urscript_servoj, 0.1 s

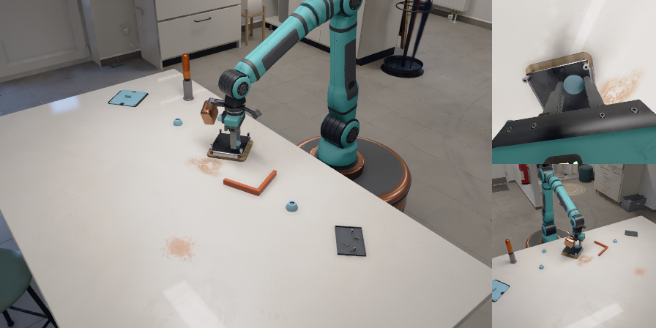R joints -25 4 112 0 65 54, 605 251 812, 0 0 -100, 50 87 0, 37. Base. Camera 948 1628 1691, -22 -79 -57, -96 27 0
servoj([-0.4327, 0.0629, 1.9471, -0.0011, 1.1322, 0.9510])
rq_move(169)
set_base([0.000, 0.000, 0.0000])

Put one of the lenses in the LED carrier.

servoj([-0.4331, 0.0637, 1.9527, -0.0019, 1.1263, 0.9518])
rq_move(184)
set_base([0.000, 0.000, -0.0001])
